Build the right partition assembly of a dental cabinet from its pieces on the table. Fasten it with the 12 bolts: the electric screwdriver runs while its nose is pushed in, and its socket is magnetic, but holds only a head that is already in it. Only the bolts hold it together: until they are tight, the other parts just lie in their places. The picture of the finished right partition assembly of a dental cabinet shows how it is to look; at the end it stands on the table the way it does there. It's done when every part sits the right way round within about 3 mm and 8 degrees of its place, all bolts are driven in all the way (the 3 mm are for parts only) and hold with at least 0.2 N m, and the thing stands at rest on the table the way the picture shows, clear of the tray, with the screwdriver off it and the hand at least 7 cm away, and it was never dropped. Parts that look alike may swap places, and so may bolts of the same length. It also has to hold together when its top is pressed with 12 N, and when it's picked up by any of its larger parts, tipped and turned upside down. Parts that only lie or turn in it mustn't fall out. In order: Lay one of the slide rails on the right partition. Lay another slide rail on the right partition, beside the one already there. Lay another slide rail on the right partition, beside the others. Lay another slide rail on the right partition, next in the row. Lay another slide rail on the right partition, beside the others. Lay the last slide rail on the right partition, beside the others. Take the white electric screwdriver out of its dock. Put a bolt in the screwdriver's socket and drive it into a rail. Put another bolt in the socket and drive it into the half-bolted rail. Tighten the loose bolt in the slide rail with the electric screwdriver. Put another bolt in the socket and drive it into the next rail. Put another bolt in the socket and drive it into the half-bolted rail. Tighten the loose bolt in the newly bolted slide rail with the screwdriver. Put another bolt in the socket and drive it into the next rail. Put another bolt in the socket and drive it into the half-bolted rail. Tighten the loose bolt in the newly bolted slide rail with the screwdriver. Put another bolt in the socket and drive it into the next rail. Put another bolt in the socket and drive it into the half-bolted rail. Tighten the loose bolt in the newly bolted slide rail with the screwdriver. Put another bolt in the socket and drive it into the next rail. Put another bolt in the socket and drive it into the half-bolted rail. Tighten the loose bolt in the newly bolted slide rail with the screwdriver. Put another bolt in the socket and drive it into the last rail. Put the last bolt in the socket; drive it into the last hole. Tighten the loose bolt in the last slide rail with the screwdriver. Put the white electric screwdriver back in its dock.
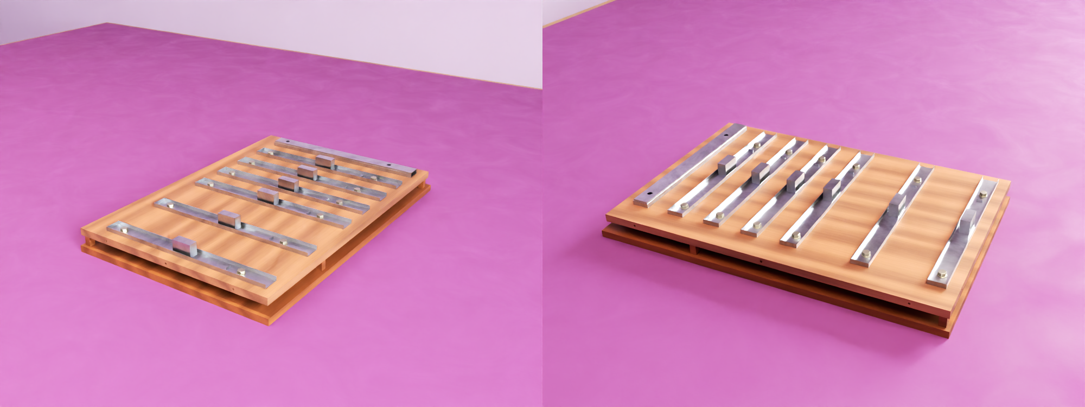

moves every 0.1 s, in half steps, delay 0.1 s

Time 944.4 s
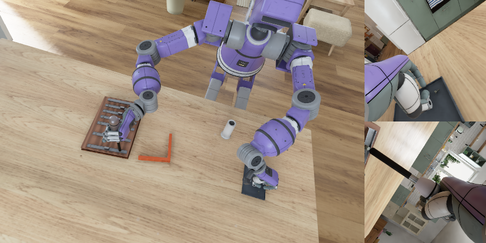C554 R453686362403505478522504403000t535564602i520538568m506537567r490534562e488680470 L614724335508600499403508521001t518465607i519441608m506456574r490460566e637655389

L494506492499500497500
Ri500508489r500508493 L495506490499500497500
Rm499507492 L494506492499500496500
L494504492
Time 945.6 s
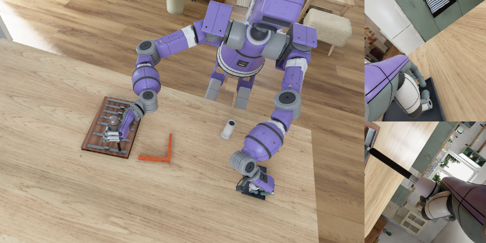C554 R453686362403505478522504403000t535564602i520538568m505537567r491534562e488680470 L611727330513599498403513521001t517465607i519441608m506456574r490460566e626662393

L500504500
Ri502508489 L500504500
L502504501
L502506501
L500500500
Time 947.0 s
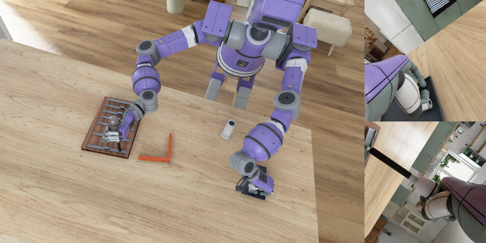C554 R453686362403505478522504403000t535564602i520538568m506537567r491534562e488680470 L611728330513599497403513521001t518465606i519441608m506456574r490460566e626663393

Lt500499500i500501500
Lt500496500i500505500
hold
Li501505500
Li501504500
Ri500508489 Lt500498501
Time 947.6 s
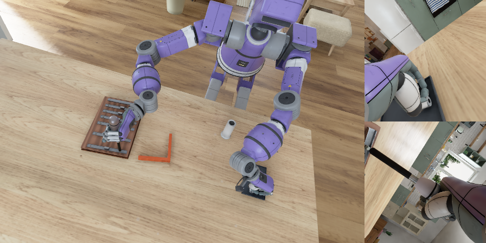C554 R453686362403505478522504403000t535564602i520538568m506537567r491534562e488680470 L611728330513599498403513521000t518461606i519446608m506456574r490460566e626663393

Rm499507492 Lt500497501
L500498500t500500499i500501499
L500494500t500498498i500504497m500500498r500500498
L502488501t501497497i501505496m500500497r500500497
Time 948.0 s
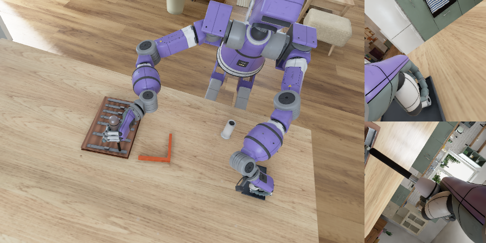C554 R453686362403505478522504403000t535564602i520538568m505537567r491534562e488680470 L611728330513599498403513521000t518460607i519447608m506456574r490460566e626662393

Ri501508489 L502484501i501505497m500500497
L502488501m500500497r500500497
Lt500496498m500500497r500500497
Lm500500497
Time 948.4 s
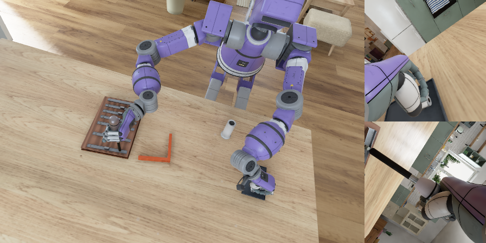C554 R453686362403505478522504403000t535564602i520538568m505537567r491534562e488680470 L611725330513599497403513521000t518461606i520448608m506456570r490460562e627661392

Lm500500497r500500497
Rm500507492 Lm500500497r500499497
Rr499508492 Lm500500497
Ri502508489 Lm500500497r500499497
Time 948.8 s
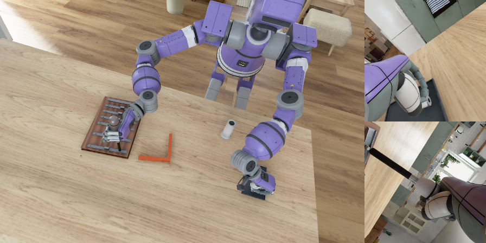C554 R453686362403505478522504403000t535564602i520538568m505537567r491534562e488680470 L611725330513599498403513521000t518461606i520448608m506456567r490459559e627661392

Lm500500497r500499498
Lm500499498
Lm500499498r500499499
Rm501507493 Lr500498499
hold
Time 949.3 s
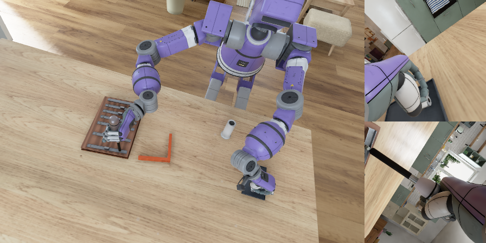C554 R453686362403505478522504403000t535564602i520538568m506537567r490533561e488680470 L611726330513599498403513521000t518461606i520448608m506455562r490456556e627661392

hold
Rr499508493
Rm500507492
hold
Ri501508489 Li500504498
hold
Rm499507492
hold
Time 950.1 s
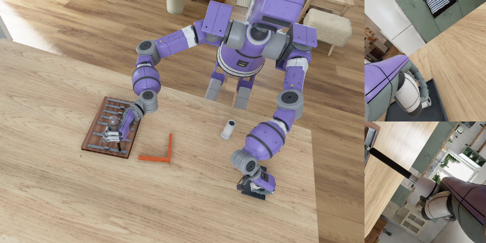C554 R453686362403505478522504403000t535564602i520538568m505537567r490533561e488680470 L611726330513599498403513521000t517461606i519448608m506455562r490456556e627661392

hold
hold
Ri500509490r500509493
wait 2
Rm500507492
Ri501508489r499508493
hold
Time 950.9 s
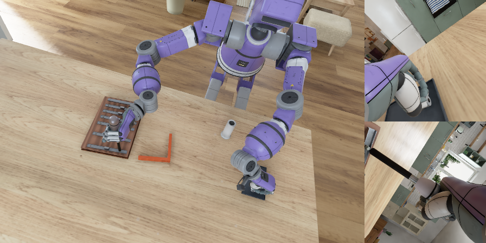C554 R453686362403505478522504403000t535564602i520538568m505537567r491534562e488680470 L611726330513599498403513521000t517461606i519448608m506455562r490456556e627661392

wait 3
Ri502508489
hold
hold
R502498501 L500498500
R505496497502498494500 L500496500500502500500
R513494494502494488500 L499492502500506500500
R530490485502486480500 L499488502500512500500
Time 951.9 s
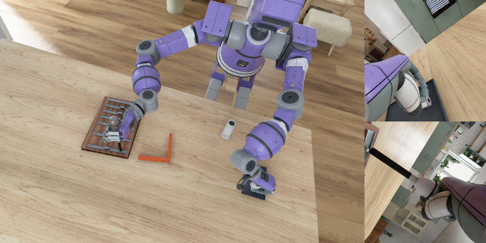C554 R454686361403509476524504403000t535564602i520538568m505537567r491534562e488679470 L611725330513599497404513523000t517461606i519448608m506455562r490456556e628660392

R549490474507480473500i501508489 L499486502501520503500
R561496468510474463500 L501490503503532505500
R573508463512470458500m501507492 L503492505504542508500
R578516462514470458500 L502496507504550508500t500496497
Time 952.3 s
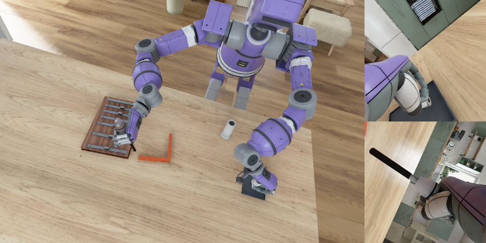C554 R467687354414533461542502409000t535564602i520538568m505537567r491534562e488675467 L611723331509599496411510544000t517461606i519448608m506455562r490456556e640653389

R581524459517472461500 L501496509504552506500e567466495
R583532458519472462500m500507492 L499498508504554506500
R586534457518472464500 L499500508503552505500
R589534460519474468500 L501502509501552503500
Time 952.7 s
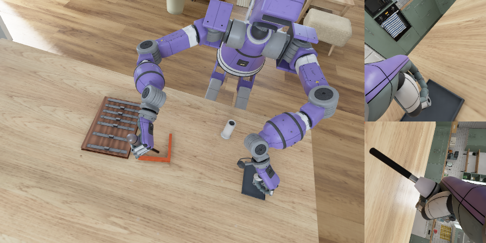C554 R486694345436559452560500420000t535564602i520538568m506537567r491534562e491673459 L611722333504600496435506575000t517461606i519448608m506455562r490456556e654648388

R588530462518476470500 L500498506501552503500e553480505
R590534464520476471500 L500498506502552501500
R586536469521478473500 L499498508500552500500
R590534469521478475500 L499500508500554500500
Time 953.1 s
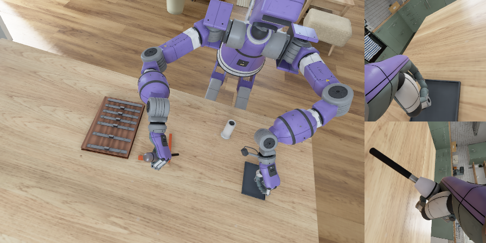C554 R506703337458577452573497431000t535564602i520538568m506537567r491534562e498673447 L611722334502600495469505595000t517461606i519448608m506455562r490456556e665644390

R590534471520478477500m499507492 L500500506500554500500e547490511
R588538468522478478500 L500500506501552498500
R580538474521482482500 L500498506503552497500
R575538483518484485500 L500500506504552495500
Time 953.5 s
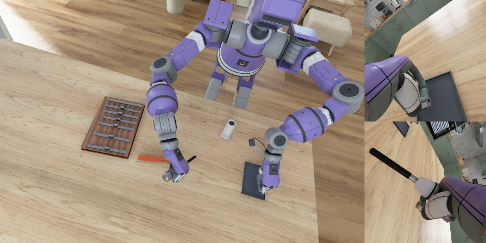C554 R525712330478589460582495443000t535564602i520538568m505537567r491534562e510674434 L611722336502600496509504600000t517461606i519448608m506455562r490456556e674643392

R566538492515486486500i500508489 L497500508506552496500
R546530500509492490500 L497500508509552492500e519504506
R527524507506496496500e506508496 L498500506509550490500
R515516507i501508489m500507492 L498500506512550489500
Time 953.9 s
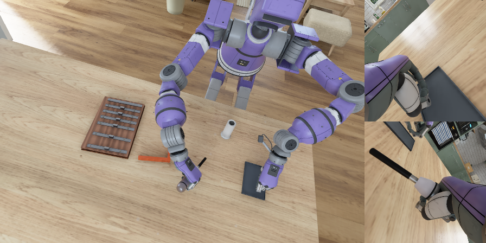C554 R537720330487593467586494449000t535564602i520538568m505537567r491534562e517675429 L610723338508600501550496587000t517461606i519448608m506455562r490456556e678643393

R506510508 L496498507512550489500e492492497
L487484508511550493500
L480482517508550494500
L464472526504550495500
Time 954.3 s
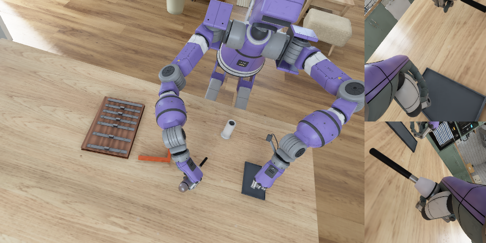C554 R537720331487593466586493449000t535564602i520538568m505537567r491534562e516677430 L608720339513599503574488566000t517461606i519448608m506455562r490456556e677642393

L451468534499552496500
R500498500 L443470540495554496500e477494494
Re501500498 L439480543492554497500
L435490544489554501500e473504491
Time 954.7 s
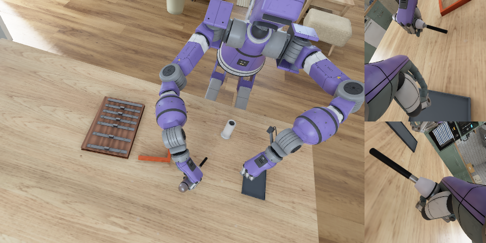C554 R537720331487593466586493449000t535564602i520538568m505537567r491534562e517676430 L596713347516599494594487532000t517461606i519448608m506455562r490456556e673642392

L436502546491556503500
L433494543487556506500
Ri502508489m501507492 L437502544489554507500
L437504544489554509500e471524493
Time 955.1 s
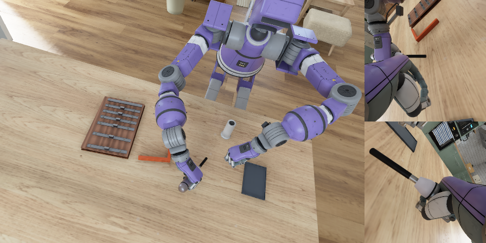C554 R537720331487593466586493449000t535564602i520538568m505537567r491534562e516677430 L581713356507598481599491493000t517461606i519448608m506455562r490456556e667646390

L438510543488554511500
L435520544487554513500
Ri501508489 L441532538489550513500
Rm500507492 L448536523491542514500
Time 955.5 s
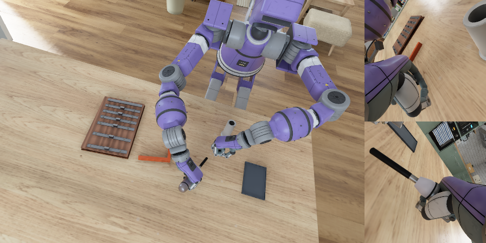C554 R537720331487593466586493449000t535564602i520538568m506537567r491534562e517677430 L567717365490596473590497456000t517461606i519448608m506455562r490456556e660655389

L456538513494532513500
L468528500495520509500
Rm499507492 L482518492495510509500
L493510489496502511500e502514501
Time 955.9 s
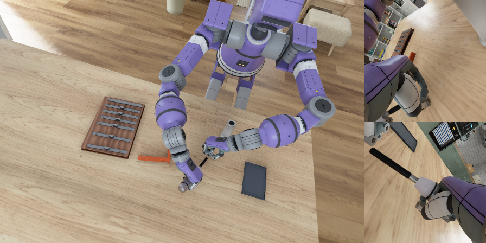C554 R537720331487593466586493449000t535564602i520538568m506537567r491534562e517677430 L559723365478593472581501441000t517461606i519448608m506455562r490456556e655664389

L498506493496500511500
L499500496497500508500
L500500500499500504500
hold
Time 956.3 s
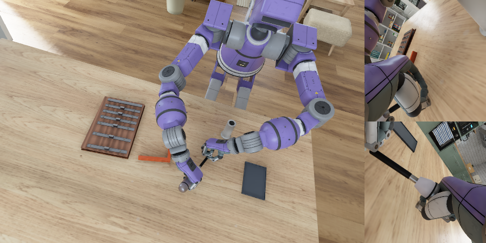C554 R537720331487593466586493449000t535564602i520538568m505537567r491534562e516677430 L559724364472591470580505441000t517461606i519448608m506455562r490456556e656665389

hold
hold
Ri500508489 Lt501495497
hold
hold
Ri501508489
hold
Rm500507491
hold
hold
hold
Rm501507492
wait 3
Rm500507492
hold
hold
Ri502508489 Lm500500501
L503496499500502506500t501491495i501507496r500501501
